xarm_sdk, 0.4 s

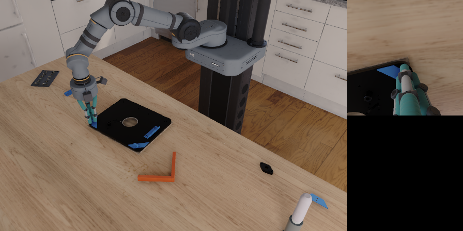R 623 -190 793, -2 -1 -100, 60 -80 0, 10. Base. Camera 1124 755 1651, -56 -52 -64, -68 74 0
arm.set_servo_cartesian([622.6, -190.1, 793.3, -179.8, 1.0, 37.0])
arm.set_gripper_position(67)
base.move(0.0, 0.0, 0.0)

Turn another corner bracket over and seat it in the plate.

arm.set_servo_cartesian([622.7, -190.2, 792.2, -179.7, 1.0, 37.0])
arm.set_gripper_position(161)
